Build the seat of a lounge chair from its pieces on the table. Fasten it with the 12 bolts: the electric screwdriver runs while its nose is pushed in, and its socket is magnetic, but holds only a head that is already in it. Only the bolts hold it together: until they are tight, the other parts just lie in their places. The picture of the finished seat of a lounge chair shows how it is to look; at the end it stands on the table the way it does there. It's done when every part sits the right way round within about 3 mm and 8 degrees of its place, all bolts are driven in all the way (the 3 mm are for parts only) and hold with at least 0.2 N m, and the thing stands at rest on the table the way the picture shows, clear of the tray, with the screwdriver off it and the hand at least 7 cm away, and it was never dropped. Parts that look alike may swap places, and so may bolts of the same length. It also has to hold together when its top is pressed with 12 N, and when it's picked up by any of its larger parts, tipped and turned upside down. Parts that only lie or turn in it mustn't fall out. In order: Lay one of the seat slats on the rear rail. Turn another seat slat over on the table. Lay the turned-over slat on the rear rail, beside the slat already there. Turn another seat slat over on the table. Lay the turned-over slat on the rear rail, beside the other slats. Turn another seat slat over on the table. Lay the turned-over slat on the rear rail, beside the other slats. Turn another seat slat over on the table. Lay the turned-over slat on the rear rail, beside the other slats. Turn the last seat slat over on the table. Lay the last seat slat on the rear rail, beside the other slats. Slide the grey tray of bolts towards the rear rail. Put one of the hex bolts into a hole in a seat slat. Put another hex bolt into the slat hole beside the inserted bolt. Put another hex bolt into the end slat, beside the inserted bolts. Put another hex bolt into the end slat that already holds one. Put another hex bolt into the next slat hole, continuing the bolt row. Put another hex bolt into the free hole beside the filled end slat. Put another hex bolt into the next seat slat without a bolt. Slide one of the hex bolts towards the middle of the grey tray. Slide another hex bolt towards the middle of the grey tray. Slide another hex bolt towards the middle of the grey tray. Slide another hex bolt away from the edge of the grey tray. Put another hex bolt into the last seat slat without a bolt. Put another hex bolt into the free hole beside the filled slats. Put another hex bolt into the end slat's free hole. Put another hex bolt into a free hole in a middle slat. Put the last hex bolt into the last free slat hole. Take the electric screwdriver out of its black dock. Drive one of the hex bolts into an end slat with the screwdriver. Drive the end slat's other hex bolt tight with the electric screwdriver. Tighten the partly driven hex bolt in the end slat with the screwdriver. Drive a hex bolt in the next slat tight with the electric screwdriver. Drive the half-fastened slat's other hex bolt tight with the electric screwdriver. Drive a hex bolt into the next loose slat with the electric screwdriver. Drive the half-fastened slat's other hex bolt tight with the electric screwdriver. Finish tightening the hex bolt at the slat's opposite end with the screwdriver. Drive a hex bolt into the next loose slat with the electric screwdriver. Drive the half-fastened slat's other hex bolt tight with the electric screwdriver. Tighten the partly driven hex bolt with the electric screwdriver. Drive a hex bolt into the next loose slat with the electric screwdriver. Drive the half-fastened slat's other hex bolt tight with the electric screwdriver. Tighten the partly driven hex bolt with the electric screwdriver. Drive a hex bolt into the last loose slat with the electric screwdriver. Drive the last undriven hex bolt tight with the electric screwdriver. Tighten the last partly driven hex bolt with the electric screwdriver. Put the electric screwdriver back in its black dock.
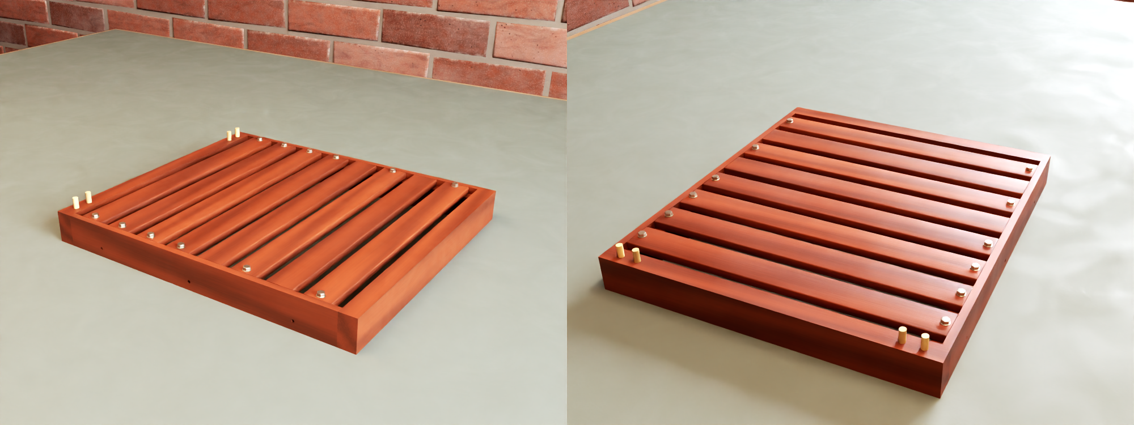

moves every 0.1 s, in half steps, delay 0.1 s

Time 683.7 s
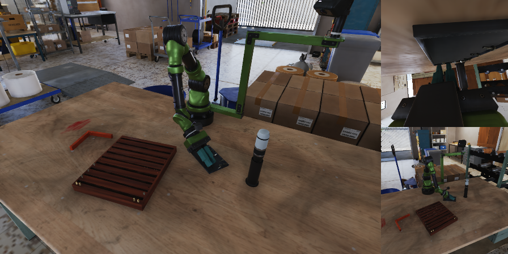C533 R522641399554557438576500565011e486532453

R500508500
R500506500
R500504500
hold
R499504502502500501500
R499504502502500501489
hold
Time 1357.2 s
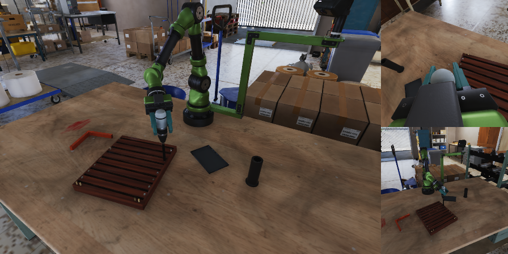C533 R477598392520558421403500475041e502515485

R502502501
R502500501
R502500501
hold
R500500500
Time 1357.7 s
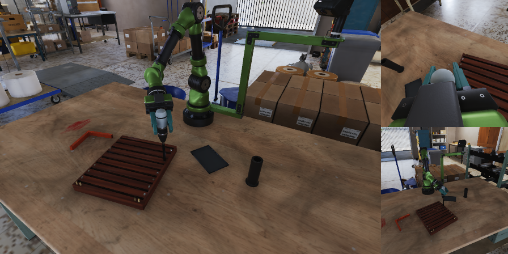C533 R478598392520558421403500475041e503515486

hold
hold
hold
hold
hold
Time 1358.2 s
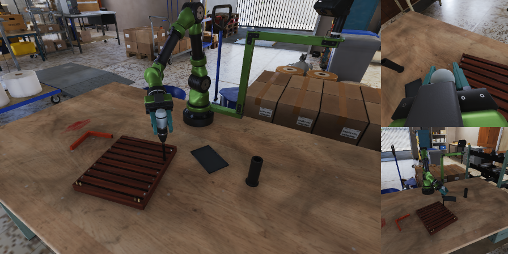C533 R478598392520558421403500475041e503515486

hold
hold
hold
hold
hold
hold
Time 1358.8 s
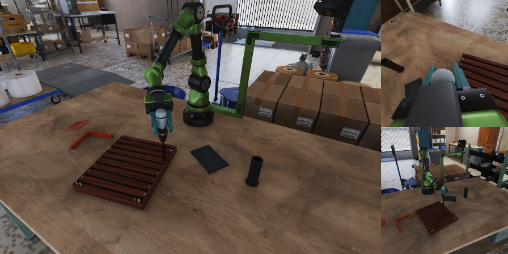C533 R478598392520558421403500475041e503515486

R500502500
R500504500
R502506501
R502506501
R502506501
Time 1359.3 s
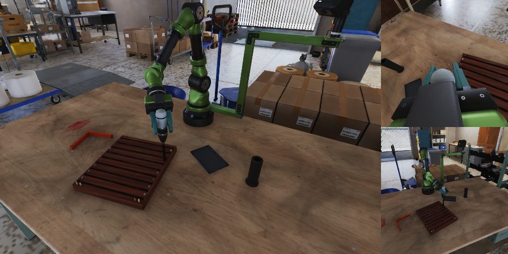C533 R478598392520558421403500475041e503515486

hold
R500506500
hold
R502506501
R502506501
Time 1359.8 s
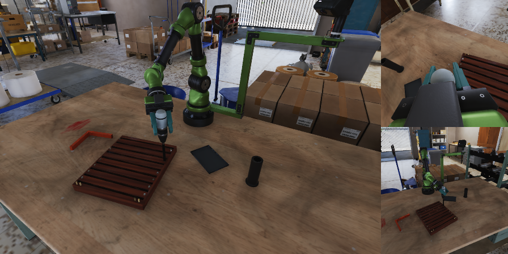C533 R478598392520558421403500475041e502515485

R502506501
hold
hold
hold
hold
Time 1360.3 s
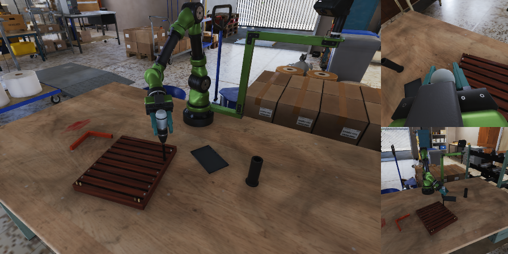C533 R478599392520558421403499475041e502516485

hold
hold
hold
R502504501
hold
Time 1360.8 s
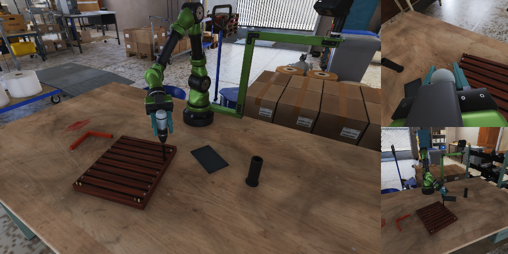C533 R478599392520558421403499475041e502516485

hold
hold
hold
R502502501
R499500502500500496500
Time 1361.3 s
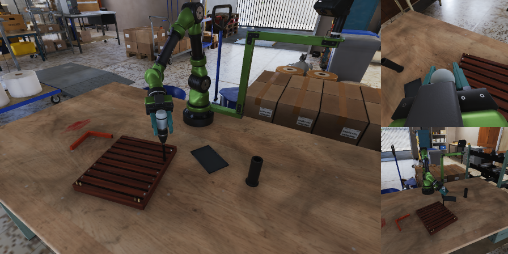C533 R478599392520558421403499475041e502515485

R492498502499500493500
R485498503498500487500
R472498506496500478500
R464498508494500472500
R461498509494502469500
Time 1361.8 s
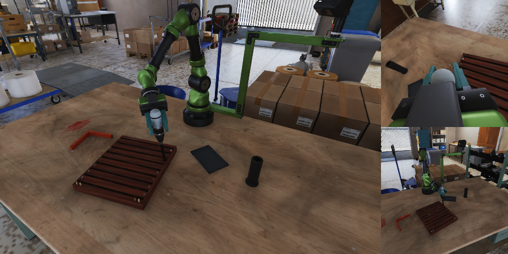C533 R473598393527553420404511475041e498516484

R460498511495502468500
R462500511494500469500
R468500508495500475500
R479496505498500483500
R484490505
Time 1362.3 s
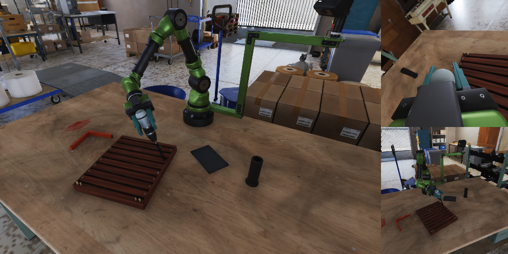C533 R463598396539540417409533474041e485521479

R476486507501502503500
R462488511502500510500
R440494518503500515500
R423498525504500518500
R416498530505500521500
